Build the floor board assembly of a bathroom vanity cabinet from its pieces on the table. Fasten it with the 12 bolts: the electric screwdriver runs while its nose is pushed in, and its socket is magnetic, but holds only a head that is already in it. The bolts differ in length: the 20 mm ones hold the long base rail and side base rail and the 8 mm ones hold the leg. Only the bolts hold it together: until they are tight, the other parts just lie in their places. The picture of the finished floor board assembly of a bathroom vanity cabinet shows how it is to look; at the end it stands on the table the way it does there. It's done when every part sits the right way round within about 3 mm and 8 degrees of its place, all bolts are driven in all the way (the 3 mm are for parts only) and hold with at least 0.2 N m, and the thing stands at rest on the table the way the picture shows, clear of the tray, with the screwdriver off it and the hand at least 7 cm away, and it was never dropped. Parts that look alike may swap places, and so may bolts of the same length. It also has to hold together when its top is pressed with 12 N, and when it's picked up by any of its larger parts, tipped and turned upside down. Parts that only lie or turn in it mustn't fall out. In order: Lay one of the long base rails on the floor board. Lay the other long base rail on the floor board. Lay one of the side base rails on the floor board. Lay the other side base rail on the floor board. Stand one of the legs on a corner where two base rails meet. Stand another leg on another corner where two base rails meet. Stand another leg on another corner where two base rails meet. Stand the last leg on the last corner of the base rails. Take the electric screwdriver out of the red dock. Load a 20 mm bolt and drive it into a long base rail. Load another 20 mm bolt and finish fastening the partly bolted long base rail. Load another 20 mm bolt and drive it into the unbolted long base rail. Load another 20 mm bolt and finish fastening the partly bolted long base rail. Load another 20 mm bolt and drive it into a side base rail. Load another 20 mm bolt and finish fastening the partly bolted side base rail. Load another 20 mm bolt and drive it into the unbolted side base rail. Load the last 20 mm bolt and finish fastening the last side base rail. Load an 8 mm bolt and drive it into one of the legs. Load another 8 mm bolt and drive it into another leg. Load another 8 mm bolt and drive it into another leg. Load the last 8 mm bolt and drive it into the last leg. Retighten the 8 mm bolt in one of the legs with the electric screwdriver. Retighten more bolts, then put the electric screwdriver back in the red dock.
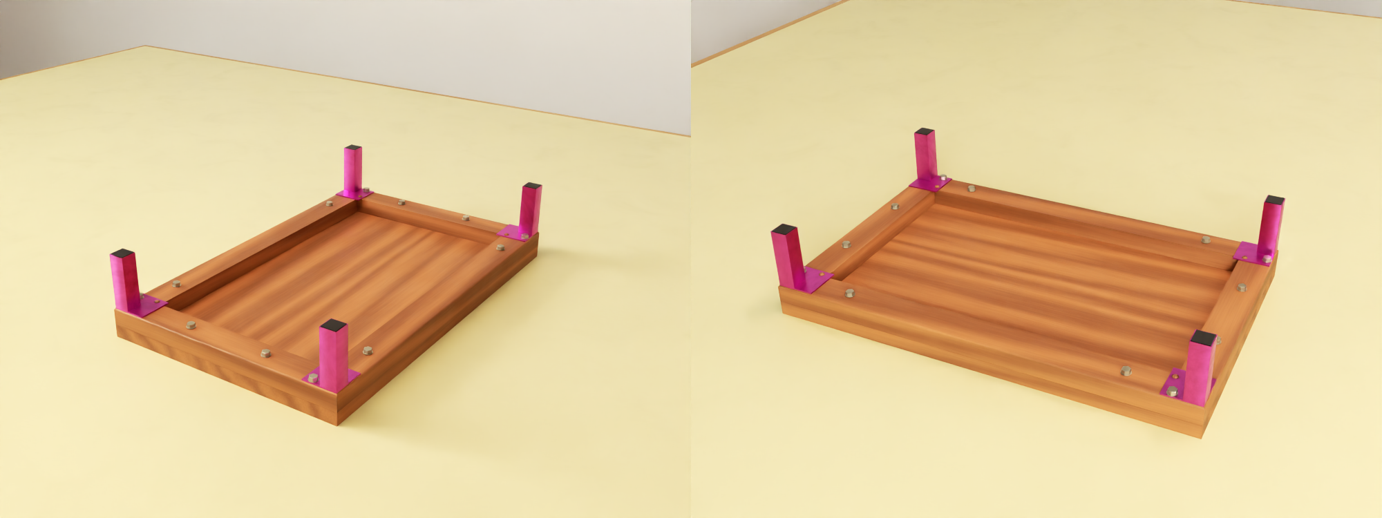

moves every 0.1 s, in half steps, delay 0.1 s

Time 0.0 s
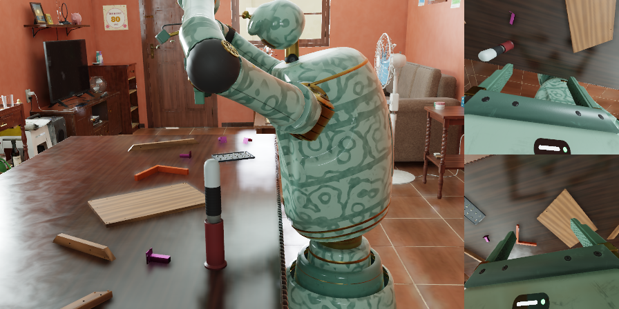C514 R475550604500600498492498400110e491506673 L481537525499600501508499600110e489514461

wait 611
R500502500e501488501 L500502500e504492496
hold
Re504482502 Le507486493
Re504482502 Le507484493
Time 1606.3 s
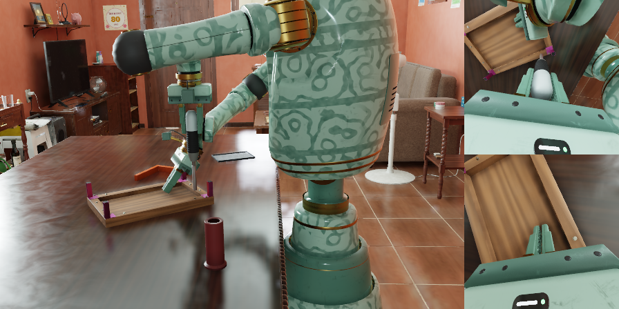C514 R444616591445582483470500595004e516547656 L469566568501600504600499492032e449509499

hold
hold
hold
hold
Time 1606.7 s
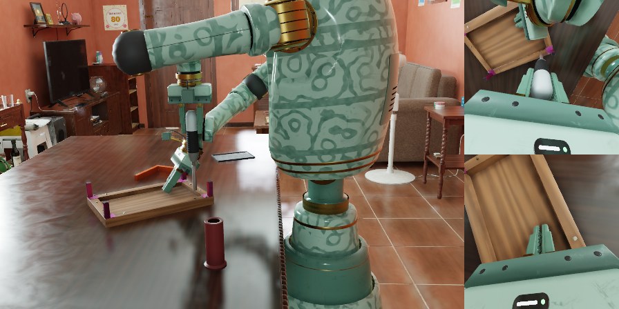C514 R444616591445582483470500595004e516547656 L469566568501600504600499492032e449509499

hold
hold
hold
hold
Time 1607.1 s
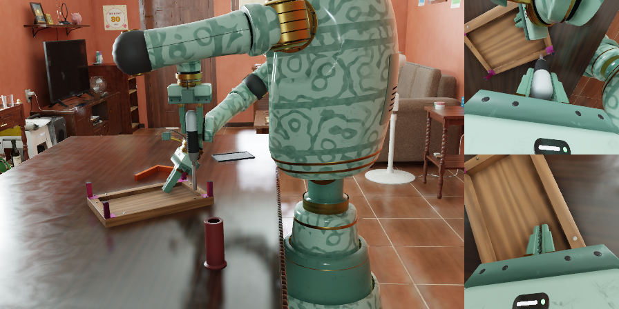C514 R444616591445582483470500595004e516547656 L469566568501600504600499492032e449509499

hold
hold
hold
hold
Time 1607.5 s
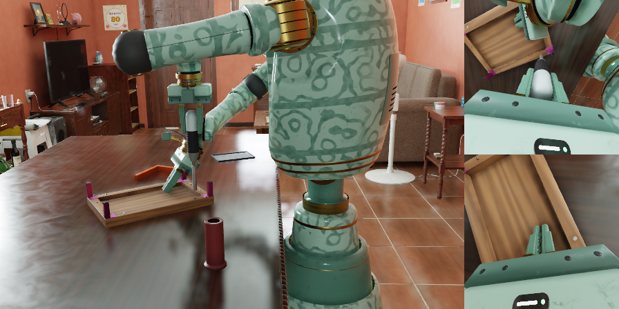C514 R444616591445582483470500595004e516547656 L469566568501600504600499492032e449509499

hold
hold
hold
hold
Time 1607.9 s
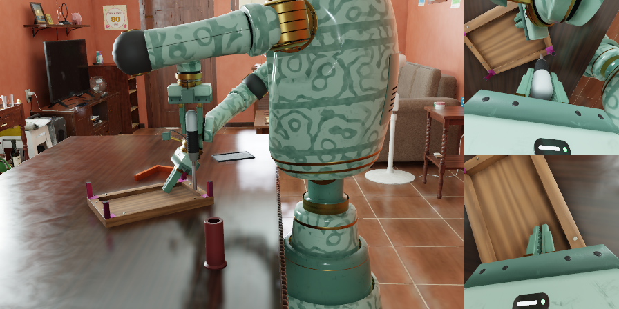C514 R444616591445582483470500595004e516547656 L469566568501600504600499492032e449509499

hold
hold
hold
hold
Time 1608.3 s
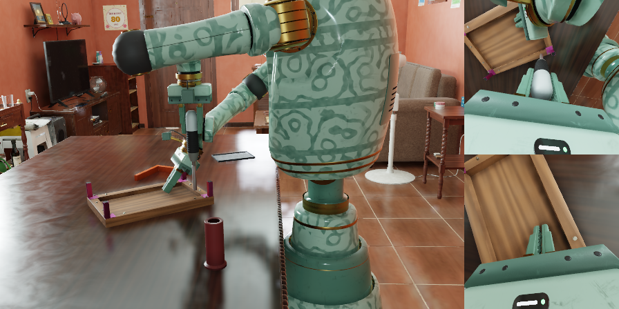C514 R444616591445582483470500595004e516547656 L469566568501600504600499492032e449509499

hold
hold
hold
hold
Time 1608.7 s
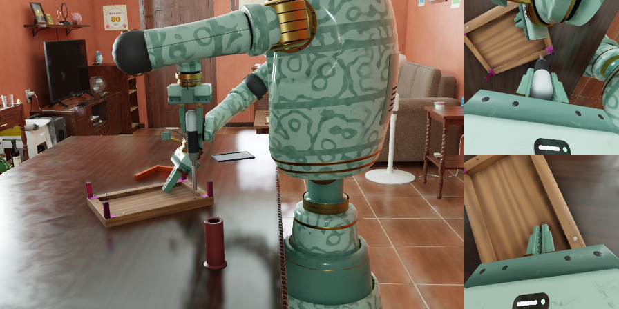C514 R444616591445582483470500595004e516547656 L469566568501600504600499492032e449509499

hold
hold
hold
hold
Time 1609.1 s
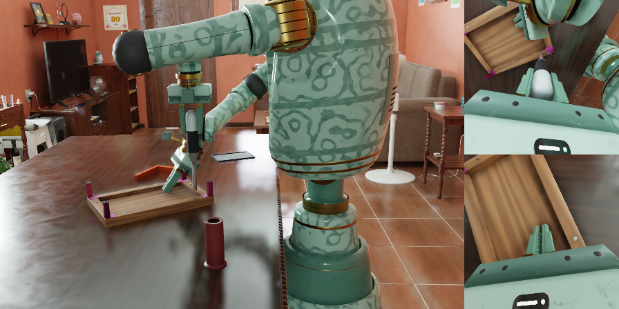C514 R444616591445582483470500595004e516547656 L469566568501600504600499492032e449509499

hold
hold
hold
hold
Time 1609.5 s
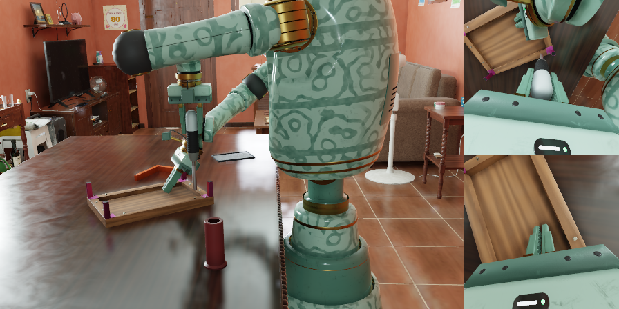C514 R444616591445582483470500595004e516547656 L469566568501600504600499492032e449509499

hold
hold
hold
hold
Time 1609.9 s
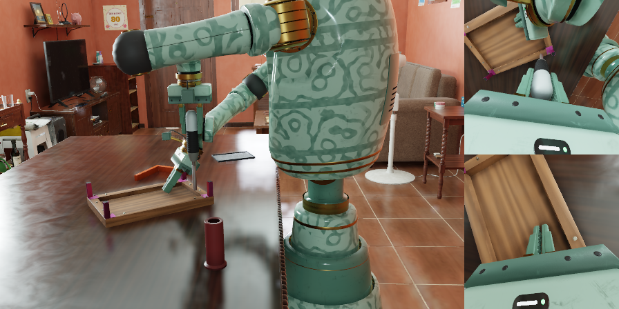C514 R444616591445582483470500595004e516547656 L469566568501600504600499492032e449509499

hold
hold
hold
hold
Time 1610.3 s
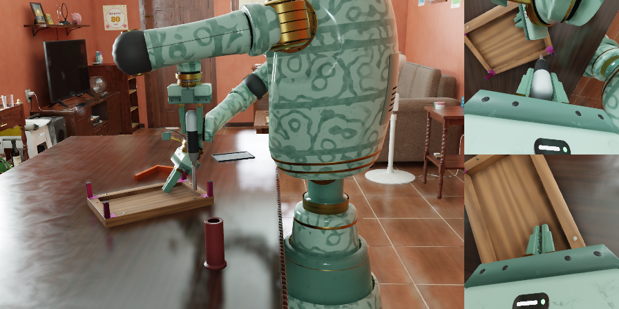C514 R444616591445582483470500595004e516547656 L469566568501600504600499492032e449509499

hold
hold
hold
hold
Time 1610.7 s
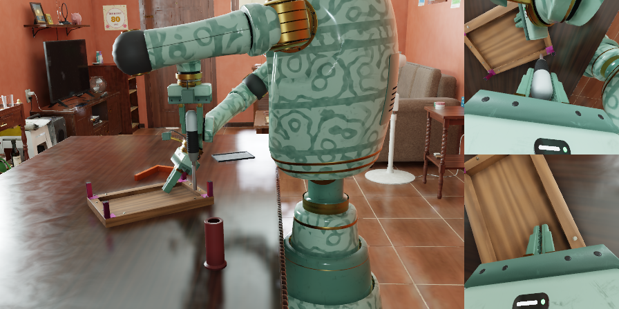C514 R444616591445582483470500595004e516547656 L469566568501600504600499492032e449509499

hold
hold
hold
hold
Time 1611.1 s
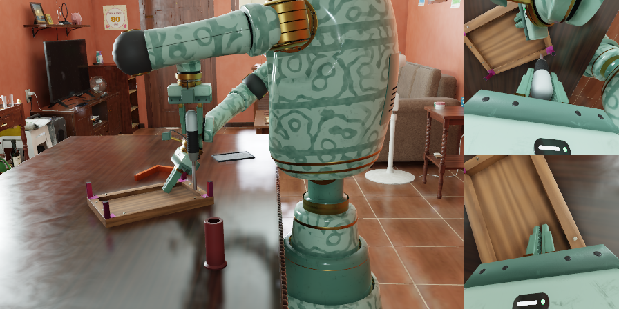C514 R444616591445582483470500595004e516547656 L469566568501600504600499492032e449509499

hold
hold
hold
hold
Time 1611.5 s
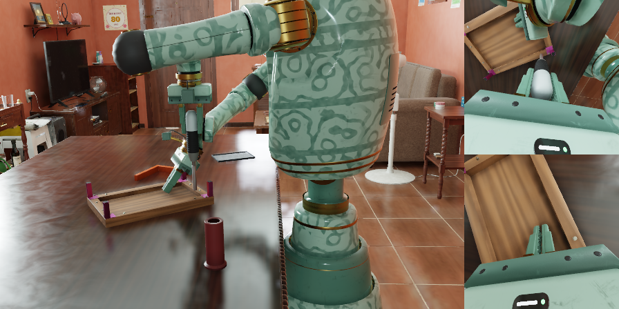C514 R444616591445582483470500595004e516547656 L469566568501600504600499492032e449509499

hold
hold
hold
hold
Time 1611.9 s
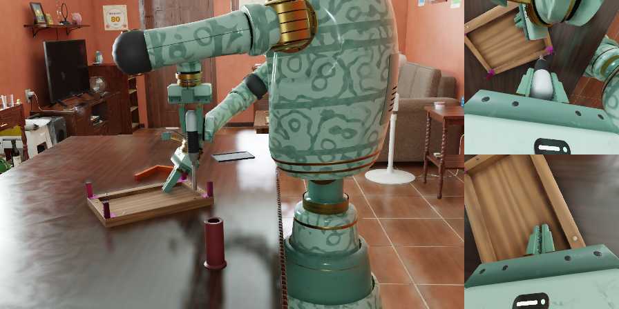C514 R444616591445582483470500595004e516547656 L469566568501600504600499492032e449509499

hold
hold
hold
hold
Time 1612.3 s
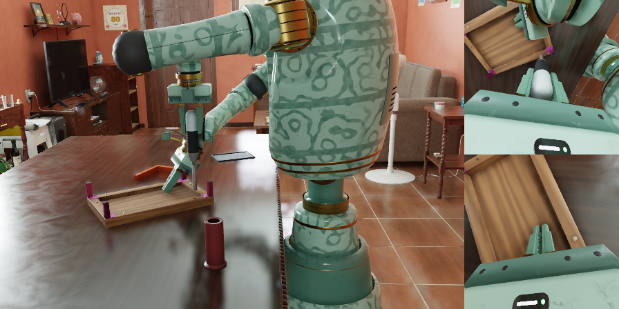C514 R444616591445582483470500595004e516547656 L469566568501600504600499492032e449509499

hold
hold
hold
hold
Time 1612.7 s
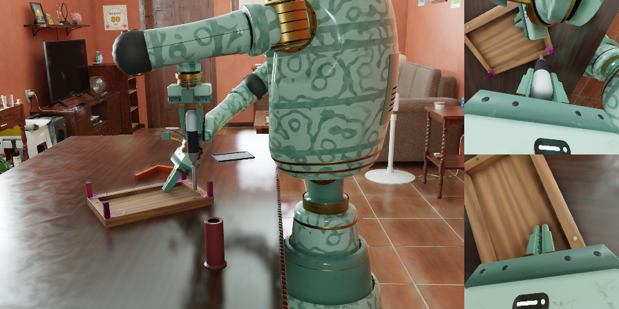C514 R444616591445582483470500595004e516547656 L469566568501600504600499492032e449509499

hold
hold
hold
hold
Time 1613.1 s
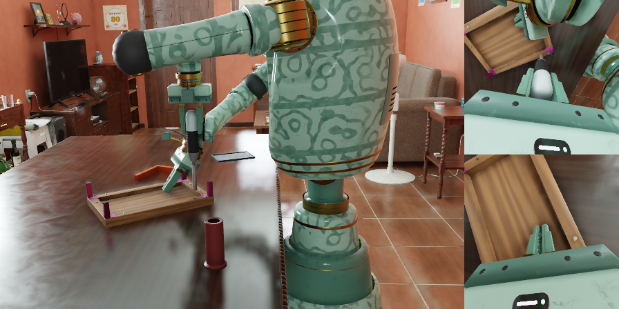C514 R444616591445582483470500595004e516547656 L469566568501600504600499492032e449509499

hold
hold
hold
hold
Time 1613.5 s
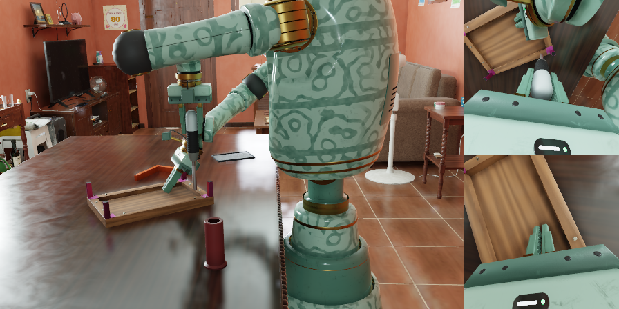C514 R444616591445582483470500595004e516547656 L469566568501600504600499492032e449509499

hold
hold
hold
hold
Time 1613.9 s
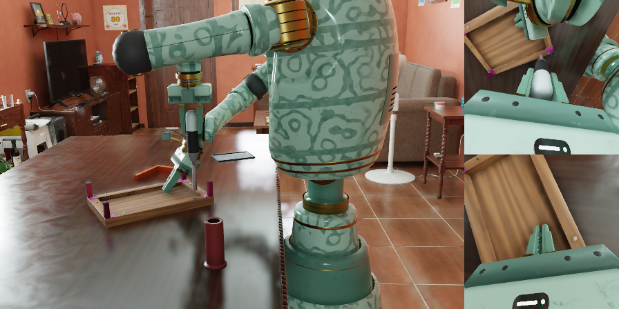C514 R444616591445582483470500595004e516547656 L469566568501600504600499492032e449509499

hold
hold
hold
hold
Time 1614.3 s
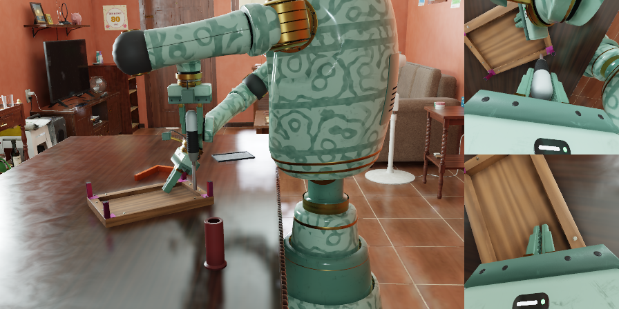C514 R444616591445582483470500595004e516547656 L469566568501600504600499492032e449509499

hold
hold
hold
hold
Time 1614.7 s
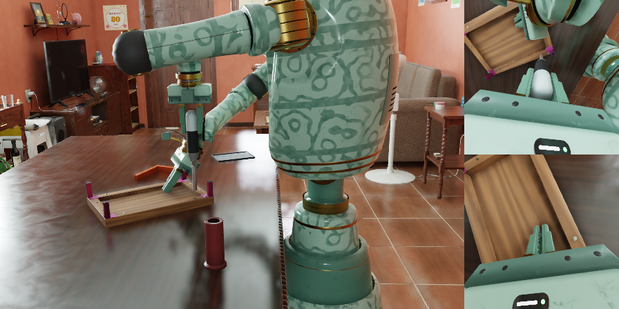C514 R444616591445582483470500595004e516547656 L469566568501600504600499492032e449509499

hold
hold
hold
hold
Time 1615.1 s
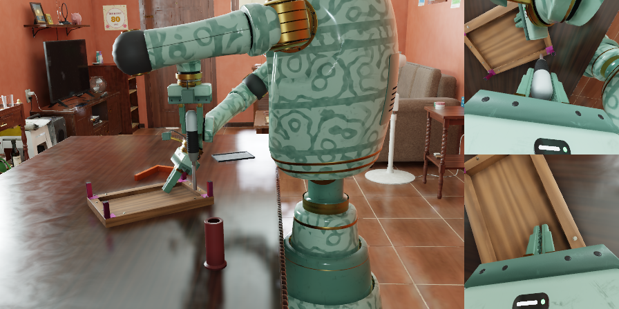C514 R444616591445582483470500595004e516547656 L469566568501600504600499492032e449509499

hold
hold
hold
hold
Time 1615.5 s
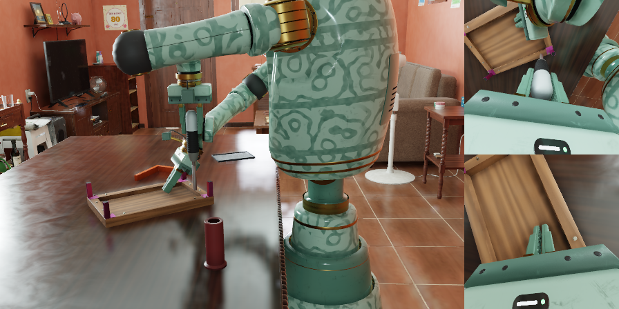C514 R444616591445582483470500595004e516547656 L469566568501600504600499492032e449509499

hold
hold
hold
hold
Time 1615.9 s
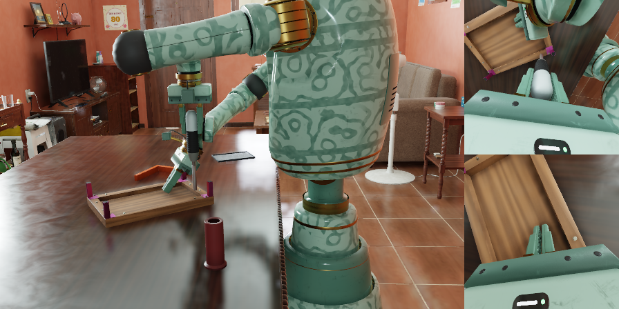C514 R444616591445582483470500595004e516547656 L469566568501600504600499492032e449509499

hold
hold
hold
hold
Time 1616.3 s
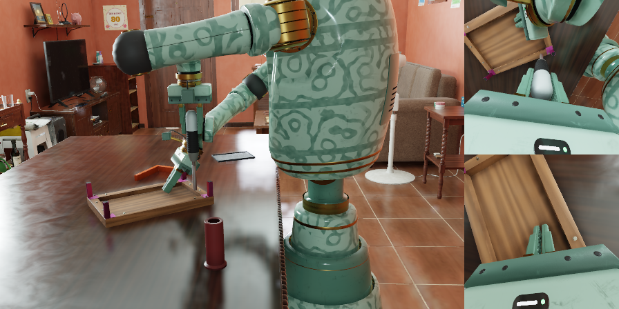C514 R444616591445582483470500595004e516547656 L469566568501600504600499492032e449509499

hold
hold
hold
hold
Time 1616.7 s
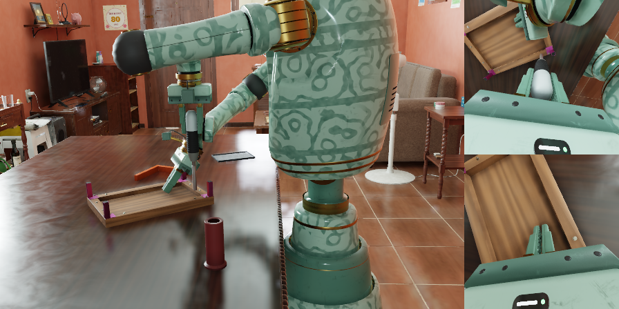C514 R444616591445582483470500595004e516547656 L469566568501600504600499492032e449509499

hold
hold
hold
hold
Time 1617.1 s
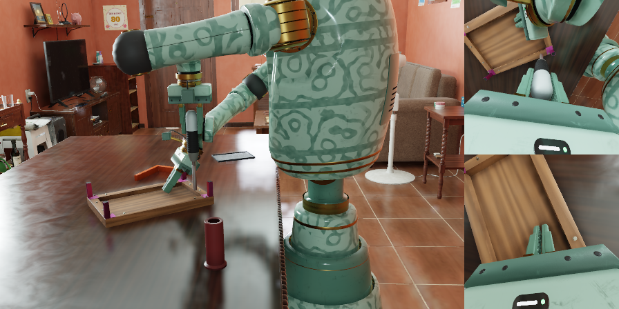C514 R444616591445582483470500595004e516547656 L469566568501600504600499492032e449509499

hold
hold
hold
hold
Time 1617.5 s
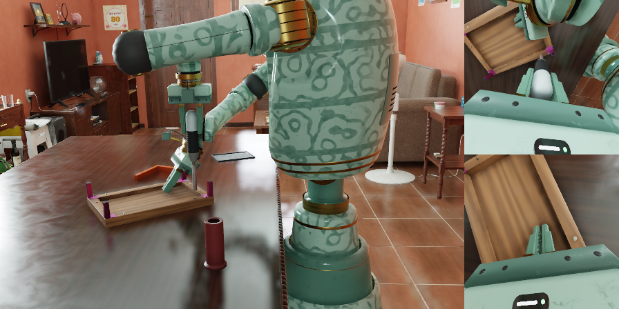C514 R444616591445582483470500595004e516547656 L469566568501600504600499492032e449509499

hold
hold
hold
hold
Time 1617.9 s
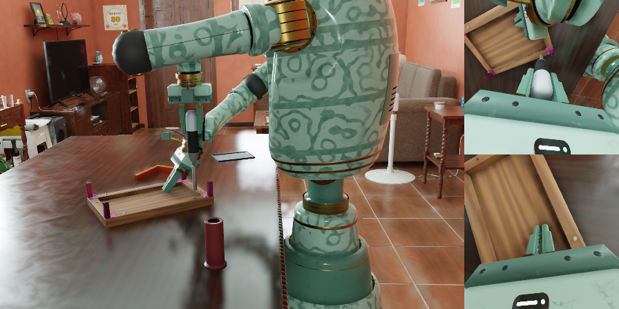C514 R444616591445582483470500595004e516547656 L469566568501600504600499492032e449509499

hold
hold
hold
hold
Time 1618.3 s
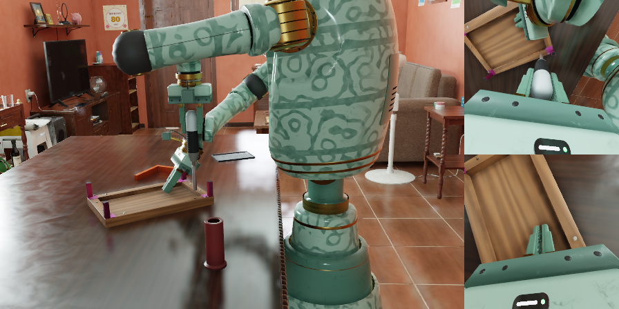C514 R444616591445582483470500595004e516547656 L469566568501600504600499492032e449509499

hold
hold
hold
hold
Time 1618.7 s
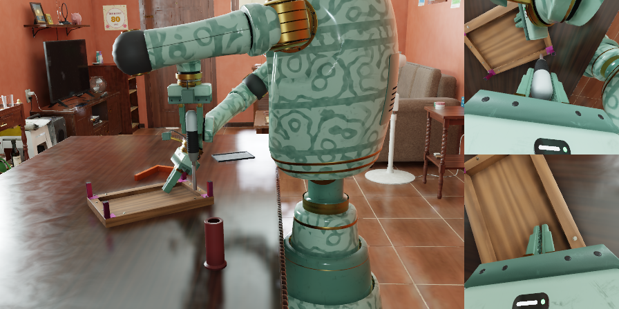C514 R444616591445582483470500595004e516547656 L469566568501600504600499492032e449509499

hold
hold
hold
hold
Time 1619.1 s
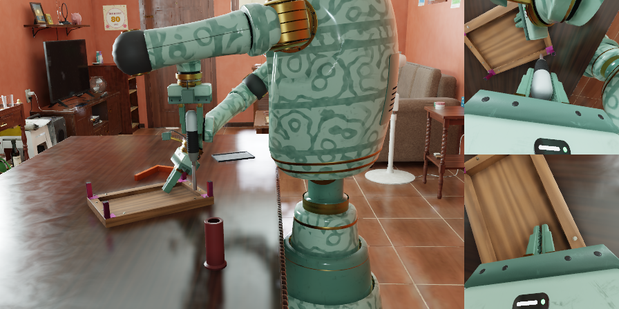C514 R444616591445582483470500595004e516547656 L469566568501600504600499492032e449509499

hold
hold
hold
hold
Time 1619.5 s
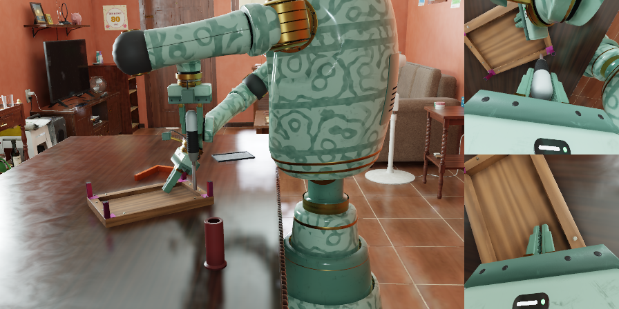C514 R444616591445582483470500595004e516547656 L469566568501600504600499492032e449509499

hold
hold
hold
hold
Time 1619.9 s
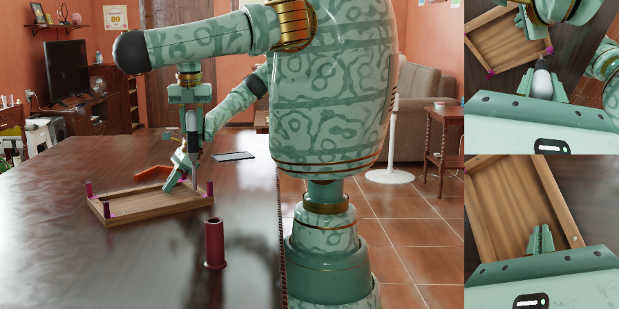C514 R444616591445582483470500595004e516547656 L469566568501600504600499492032e449509499

hold
hold
hold
hold
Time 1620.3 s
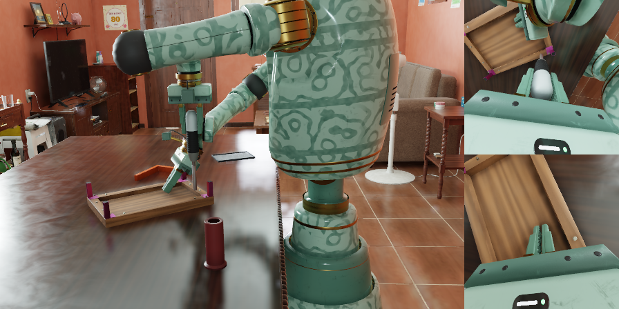C514 R444616591445582483470500595004e516547656 L469566568501600504600499492032e449509499

hold
hold
hold
hold
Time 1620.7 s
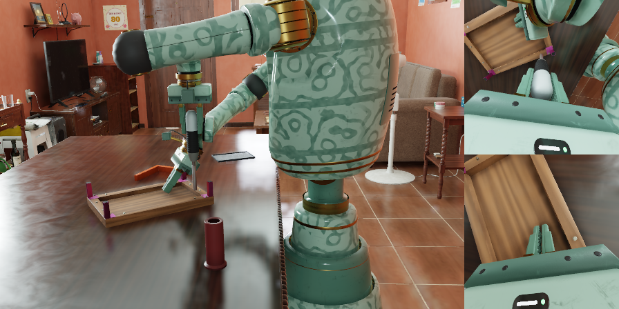C514 R444616591445582483470500595004e516547656 L469566568501600504600499492032e449509499

hold
hold
hold
hold
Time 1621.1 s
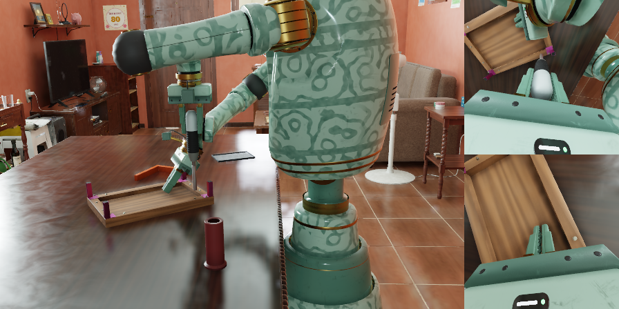C514 R444616591445582483470500595004e516547656 L469566568501600504600499492032e449509499

hold
hold
hold
hold
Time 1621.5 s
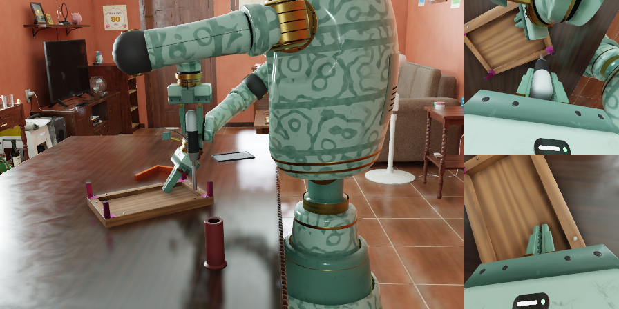C514 R444616591445582483470500595004e516547656 L469566568501600504600499492032e449509499

hold
hold
hold
L501500499
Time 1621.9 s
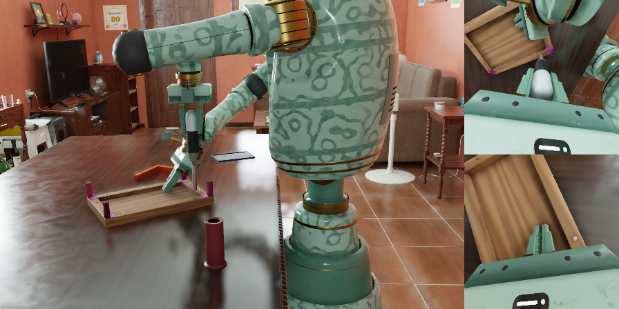C514 R444616591445582483470500595004e516547656 L469566568501600504600499492032e449509499

L500508497
L500514494
L500516494e505520493
L500514497
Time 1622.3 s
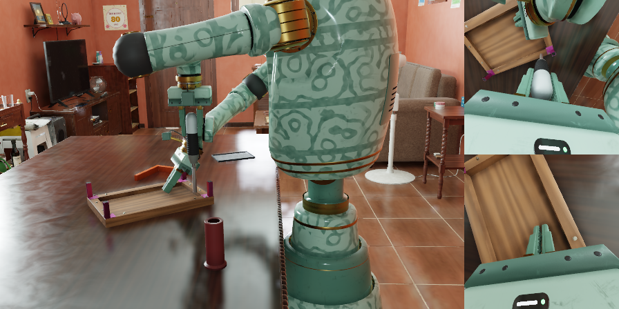C514 R444616591445582483470500595004e516547656 L469569567501600504600499492032e449512498

L500510497
L500506500
L500502500
hold
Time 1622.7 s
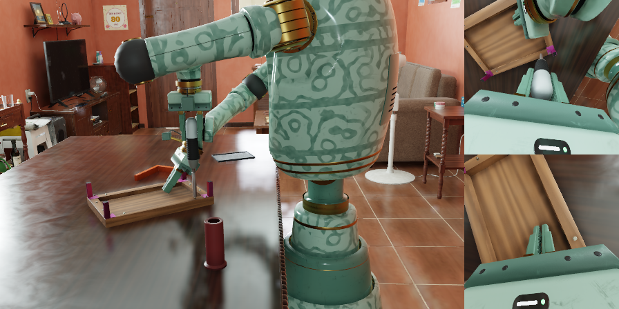C514 R444616591445582483470500595004e516547656 L468571567501600504600499492032e450514497

hold
hold
hold
hold
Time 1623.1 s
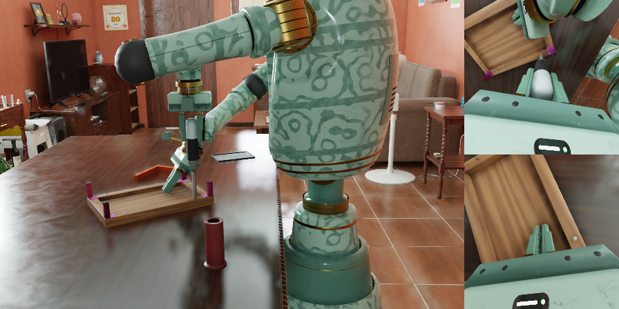C514 R444616591445582483470500595004e516547656 L468571567501600504600499492032e450514497

hold
hold
hold
hold
